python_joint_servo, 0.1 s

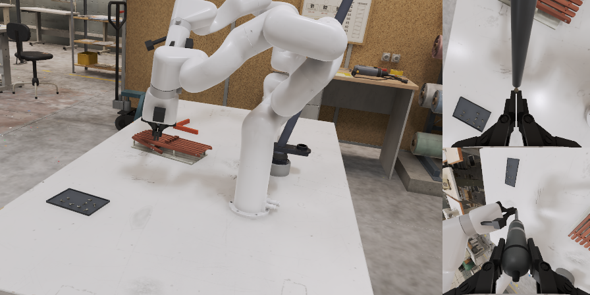R joints 54 -2 -10 110 40 51 19, 397 128 355, -6 65 -76, 7 -76 -65, 35. L joints 7 -37 -13 160 15 48 -89, 375 300 188, 18 -31 -93, -96 -27 -10, 2. Camera -16 1429 593, 15 -93 -35, -97 -20 10
right.servo_j([0.947, -0.029, -0.173, 1.923, 0.696, 0.891, 0.329])
right.gripper.move(0.035)
left.servo_j([0.130, -0.643, -0.224, 2.787, 0.269, 0.833, -1.545])
left.gripper.move(0.002)

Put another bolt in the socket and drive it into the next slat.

right.servo_j([0.947, -0.032, -0.174, 1.925, 0.701, 0.891, 0.326])
right.gripper.move(0.020)
left.servo_j([0.131, -0.654, -0.196, 2.773, 0.265, 0.849, -1.504])
left.gripper.move(0.000)
